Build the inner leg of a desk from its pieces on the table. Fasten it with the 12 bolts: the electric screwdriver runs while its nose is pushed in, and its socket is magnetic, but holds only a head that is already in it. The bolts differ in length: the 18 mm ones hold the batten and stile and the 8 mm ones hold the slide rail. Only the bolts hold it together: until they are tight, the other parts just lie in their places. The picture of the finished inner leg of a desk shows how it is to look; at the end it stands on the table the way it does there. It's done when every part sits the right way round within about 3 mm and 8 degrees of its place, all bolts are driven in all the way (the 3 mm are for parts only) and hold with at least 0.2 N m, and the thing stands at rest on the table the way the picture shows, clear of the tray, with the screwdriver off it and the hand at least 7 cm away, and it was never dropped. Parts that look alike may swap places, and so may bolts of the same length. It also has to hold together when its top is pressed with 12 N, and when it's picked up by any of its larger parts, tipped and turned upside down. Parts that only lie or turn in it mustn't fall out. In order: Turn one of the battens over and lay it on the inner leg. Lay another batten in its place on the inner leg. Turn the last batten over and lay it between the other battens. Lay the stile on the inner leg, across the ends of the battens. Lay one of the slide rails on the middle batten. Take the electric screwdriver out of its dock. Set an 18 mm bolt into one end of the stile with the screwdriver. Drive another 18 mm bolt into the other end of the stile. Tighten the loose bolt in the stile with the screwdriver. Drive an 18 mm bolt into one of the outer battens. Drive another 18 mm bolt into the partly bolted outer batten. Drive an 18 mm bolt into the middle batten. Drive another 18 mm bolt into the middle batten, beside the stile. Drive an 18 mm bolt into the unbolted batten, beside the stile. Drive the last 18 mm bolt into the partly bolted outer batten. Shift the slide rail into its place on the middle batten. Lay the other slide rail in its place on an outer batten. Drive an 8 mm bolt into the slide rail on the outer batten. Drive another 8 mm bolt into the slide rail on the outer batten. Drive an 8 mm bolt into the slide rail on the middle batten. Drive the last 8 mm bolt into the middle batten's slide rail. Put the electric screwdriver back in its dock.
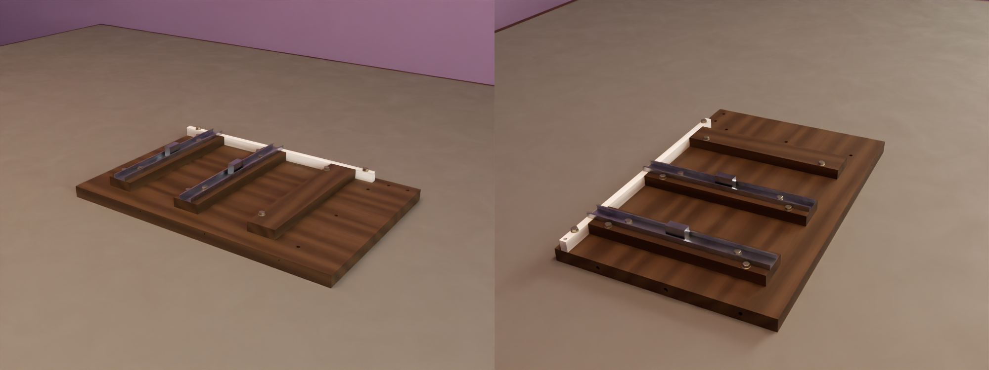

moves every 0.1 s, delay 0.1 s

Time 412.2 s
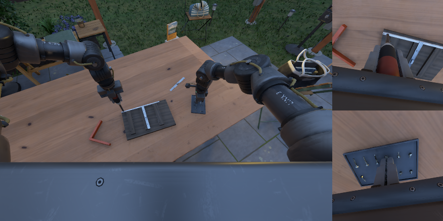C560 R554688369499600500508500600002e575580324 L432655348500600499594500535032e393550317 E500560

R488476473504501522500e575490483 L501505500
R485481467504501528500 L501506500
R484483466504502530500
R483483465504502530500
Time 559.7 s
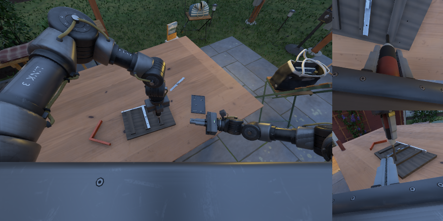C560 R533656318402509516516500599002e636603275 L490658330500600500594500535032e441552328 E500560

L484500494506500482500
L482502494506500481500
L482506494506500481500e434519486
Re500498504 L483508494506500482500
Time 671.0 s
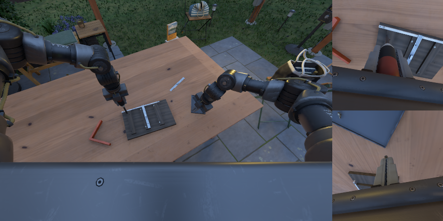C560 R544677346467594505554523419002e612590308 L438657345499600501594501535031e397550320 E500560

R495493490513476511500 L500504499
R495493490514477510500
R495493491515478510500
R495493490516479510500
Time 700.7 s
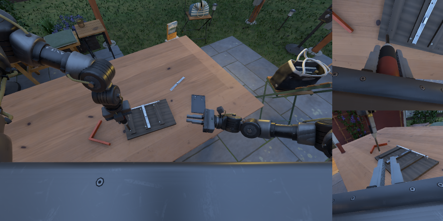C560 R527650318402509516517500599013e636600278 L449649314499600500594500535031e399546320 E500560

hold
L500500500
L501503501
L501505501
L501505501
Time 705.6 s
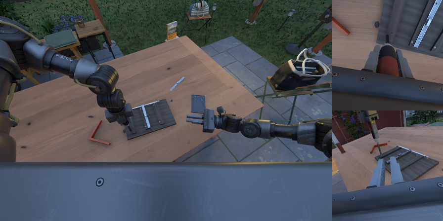C560 R527650318402509516517500599013e636600278 L449656315499600500594501535031e400552321 E500560

hold
hold
hold
hold
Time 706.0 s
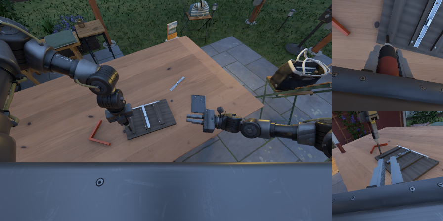C560 R527650318402509516517500599013e636600278 L449656315499600500594501535031e400552321 E500560

L500503500
hold
hold
L500503500
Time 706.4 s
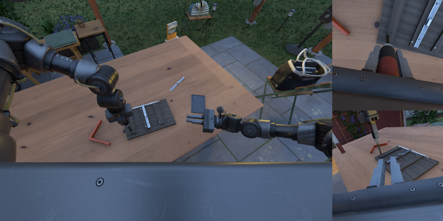C560 R527650318402509516517500599013e636600278 L449656315499600500594501535031e400552321 E500560

hold
hold
L500504500
hold
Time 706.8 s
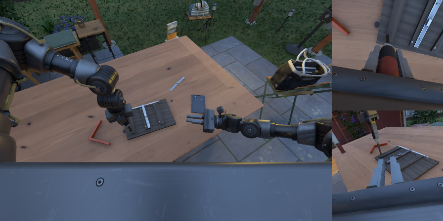C560 R527650318402509516517500599013e636600278 L449656315499600500594501535031e400552321 E500560

hold
hold
hold
hold
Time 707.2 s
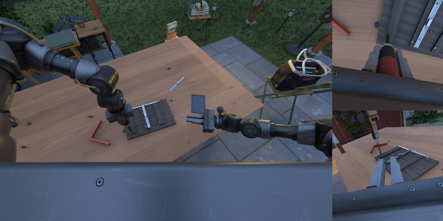C560 R527650318402509516517500599013e636600278 L449656315499600500594501535031e400552321 E500560

L500504500
hold
hold
hold
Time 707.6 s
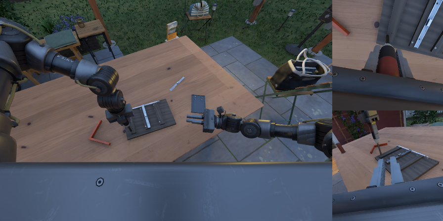C560 R527650318402509516517500599013e636600278 L449657315499600500594501535031e400553321 E500560

hold
hold
L500504500
hold
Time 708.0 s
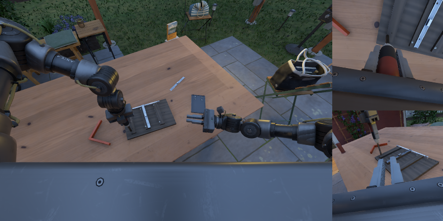C560 R527650318402509516517500599013e636600278 L449657315499600500594501535031e400553321 E500560

hold
L500503500501500499500
hold
hold
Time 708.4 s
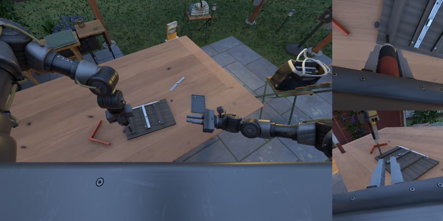C560 R527650318402509516517500599013e636600278 L449657315499600501594501535031e400553321 E500560

L500504500
hold
hold
hold
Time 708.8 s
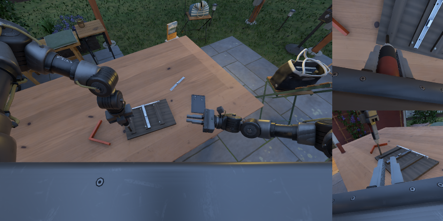C560 R527650318402509516517500599013e636600278 L449657315499600501593500536031e399553321 E500560

hold
hold
hold
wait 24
L499503500501500498500
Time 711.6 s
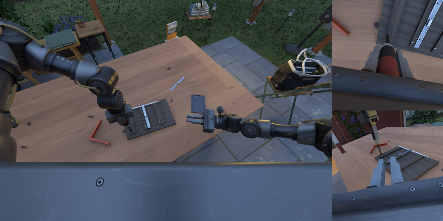C560 R527650318402509516517500599013e636600278 L449657315499600501593500535031e399553321 E500560

L492501497503500491500
L485500494506500484500e440507467
Re498497502 L482502493507500481500
L483504493506500481500
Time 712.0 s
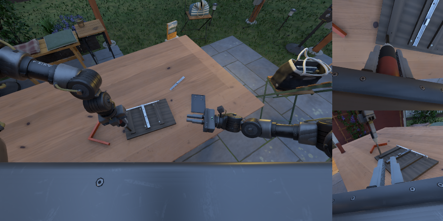C560 R527648318402509516517500599013e636599278 L444655313515599507592484535031e386552314 E500560

L484506493506500482500
L486504494505500485500
L491493497503500492500
L498484500
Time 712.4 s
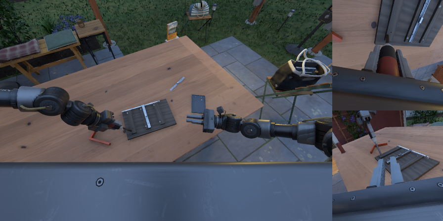C560 R528650318402509516516500599013e636600279 L438658310538591515585459533031e361562289 E500560

L502482501
L504484501499500503500
L510482502496501510500
L517477505493501517500
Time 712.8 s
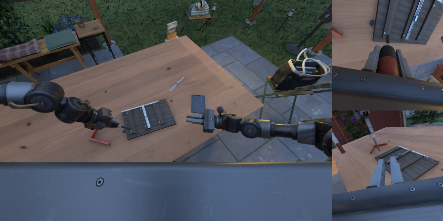C560 R527650318402509516516500599013e636600279 L439651311536592514586461533031e359558287 E500560

L523476508492500522500
L523478510492500523500
L517484507494500518500
L509489503497500511500
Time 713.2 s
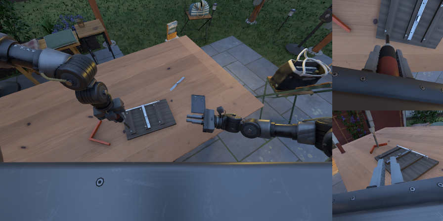C560 R527650318402509516517500599013e635600278 L447641314507600503594492534031e385543313 E500560

L502495500499500505500
hold
hold
L501499500
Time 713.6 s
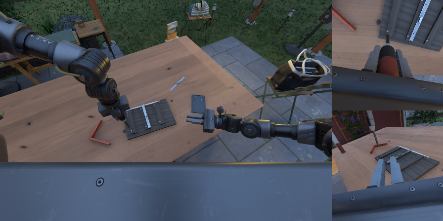C560 R528650318402509516517500599013e636600279 L449640314500600502594499535031e398538319 E500560

hold
hold
hold
hold
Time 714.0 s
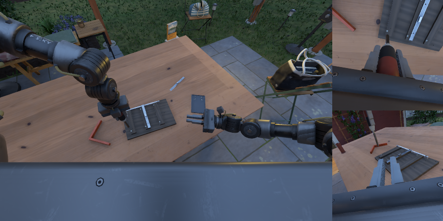C560 R527650318402509516516500599013e636600279 L449640314500600501594499535031e397538319 E500560

hold
hold
hold
hold
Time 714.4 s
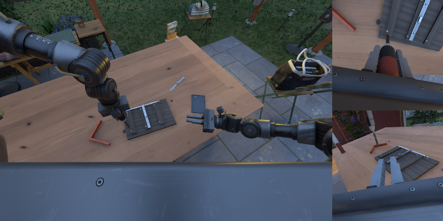C560 R527650318402509516517500599013e636600279 L449640314500600501594499535031e397538319 E500560

hold
hold
hold
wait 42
B502500500
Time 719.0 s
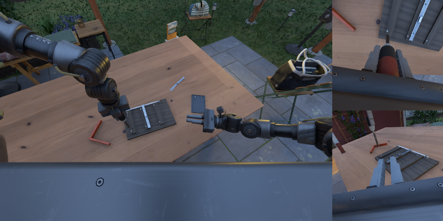C560 R527650318402509516517500599013e636600279 L449640314500600501594499535031e398538319 E500560

B512500500
B527500500
L500501504 B541500498
R501503506 L501502507e505496502 B548500496
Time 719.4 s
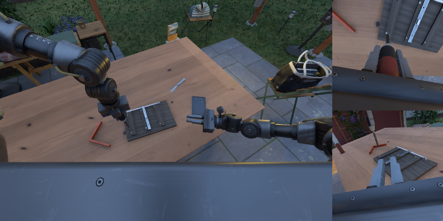C560 R527649319402509517517499599013e636600281 L449639315500600502594499535031e398538321 E500560

R502502504 L502501505499501500500 B550499497
L502499500 B545499498
L500498496 B533500500
R498497496 L498497495501499500500 B516500502
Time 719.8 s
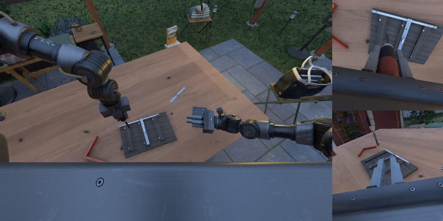C560 R528652318402509516517500599013e635600277 L449642314500600501594499534031e399539318 E500560

R496497496500499500500 L496497494 B504500506
R493498497500498500500 L494497492501498500500 B500500519
R487499501501496500500 L487498490500496500500 B499500535
R479500506500494500500 L480500490500494500500 B499500549
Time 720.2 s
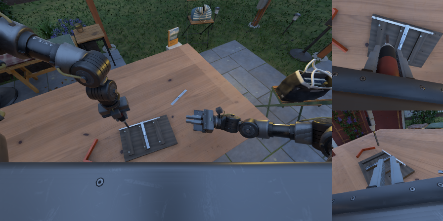C560 R526652319402509515515500599013e634601280 L448642314500600502593499536031e397539319 E500560

R475500507500494500500 L477501490500494500500 B500500560
R477499504500495500500 L479500489500495500500 B500500568
R484500500500496499500 L486499489499496500500 B500500569
R492499499 L493498492500497500500 B500500568
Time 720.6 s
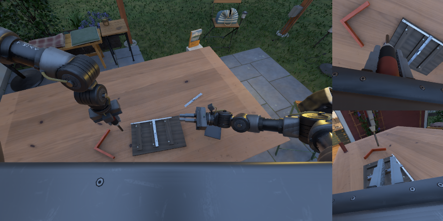C560 R518652320401508507507500600013e628603285 L440642309500600501590499543031e390540314 E500560

R499500500500499500500 L499498497 B500500564
R504500500500501500500 L504499502500501501500 B499500555
R509500499500502500500 L509499506500503501500 B500500545
R516500497500504500500 L514499508500504500500 B500500530
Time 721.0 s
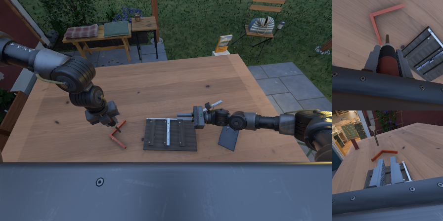C560 R516652321401509505505500600013e627603287 L439642308500600501589500545031e388540314 E500560

R521500496500506500500 L519498511500505500500 B500500514
R524500495500506500500 L522498512500506500500
R522500495500505501500 L521499511500506500500
R515500497500504501500 L514499507500504500500
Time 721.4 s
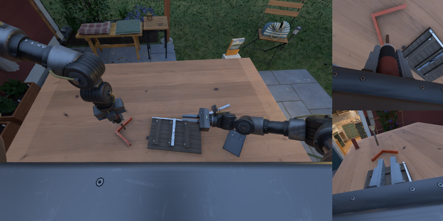C560 R524652319401509512512500599013e633601282 L446642312500600501592500538031e395540318 E500560

R506500498 L505499503
R500499499 L500499501
hold
L501499500
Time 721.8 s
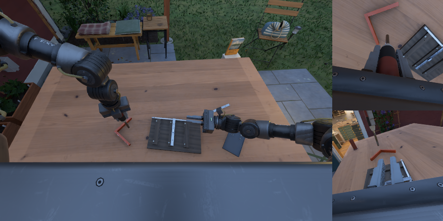C560 R527652318402509516516500599013e635601278 L449642314500600501594500535031e398540319 E500560

hold
R501500500
hold
hold
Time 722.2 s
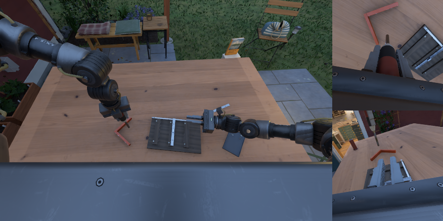C560 R527652318402509516516500599013e635601278 L449642314500600501594500535031e398540319 E500560

hold
hold
hold
hold
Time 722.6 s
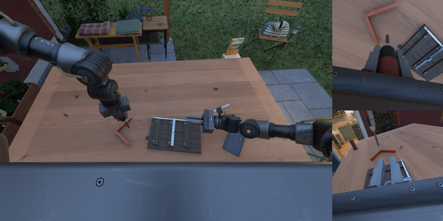C560 R527652318402509516516500599013e635601278 L449642314500600501594500535031e398540319 E500560

hold
hold
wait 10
R499500500499500500503
R498503500495501497500
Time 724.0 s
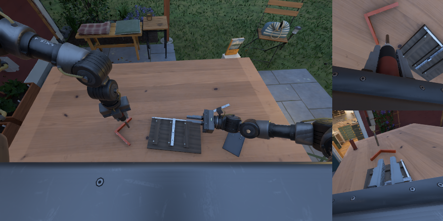C560 R527652318402509516516500599013e635601278 L449642314500600501594500535031e398540319 E500560

R496506500490501492508
R493509501484502488500
R491512501479504485505
R490514501476507482500
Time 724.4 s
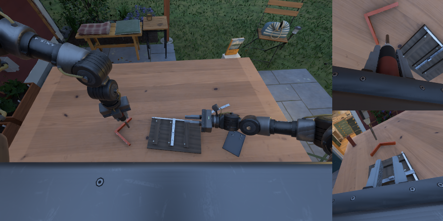C560 R525655319404524515520516597027e635599281 L449642314500600501594500535031e398540319 E500560

R491514502476509481506
R491513502477510481500
R491513501477511481506
R492512501478513481500
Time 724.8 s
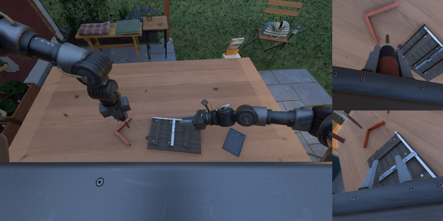C560 R521661319417554514540540583038e632595288 L449642314500600501594500535031e398540319 E500560

R493512501479515480506
R493512502481516480500e466488537
R493512502482517480505
R493511501483519480500
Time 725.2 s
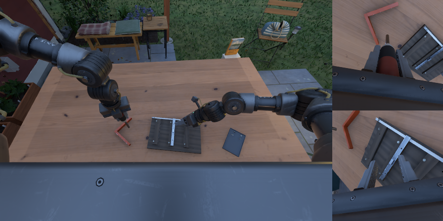C560 R518666320439579510569545557050e621591302 L449642314500600501594500535031e398540319 E500560

R493511501485520479506
R493510501487520479500
R493510501488521479505
R493510500490522479500
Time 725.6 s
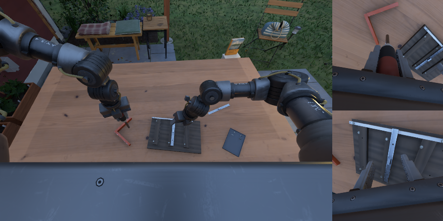C560 R515671321468595506592530525061e600587316 L449642314500600501594500535031e398540319 E500560

R493509500492521479503
R495507499494517482500e443489513
R496505498496513487500e454486510
R498502499498508492500
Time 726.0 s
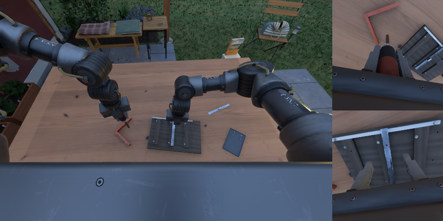C560 R513674321496600501600504495064e575584323 L449642314500600501594500535031e399540319 E500560

hold
hold
hold
hold
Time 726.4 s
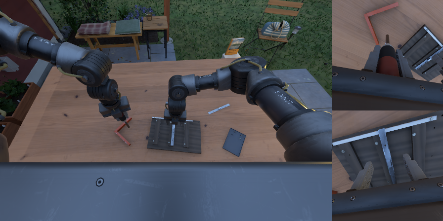C560 R513674321501600500600499491064e567581325 L449641314500600501594500535031e398540319 E500560

hold
hold
hold
hold
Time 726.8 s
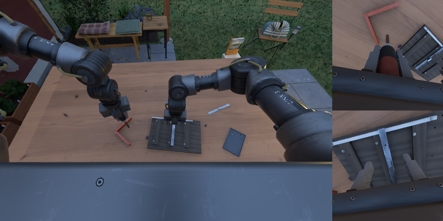C560 R513674321501600500600499491064e568581325 L449641314500600501594500535031e398540319 E500560

hold
hold
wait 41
R500500499500500500493
R500502497
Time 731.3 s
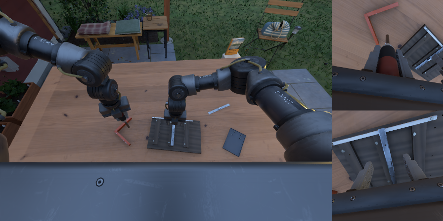C560 R513674321500600500600500491064e568581325 L449641314500600501594500535031e398540319 E500560

R499505494e497499500
R498510489500500500493
R498515485500501500493
R498519486500501500493
